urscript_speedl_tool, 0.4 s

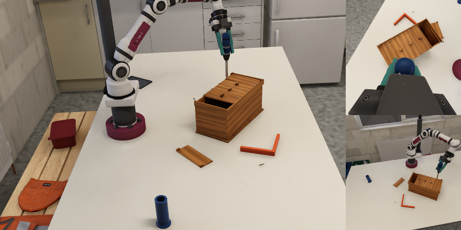R 179 696 1751, 15 87 -47, -96 1 -29, 33. Camera 975, -4 49 87, 100 8 0

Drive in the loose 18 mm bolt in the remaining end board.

speedl(in_tool([0.000, 0.000, 0.000, 0.00, 0.00, 0.00]), a=5)
rq_move(255)
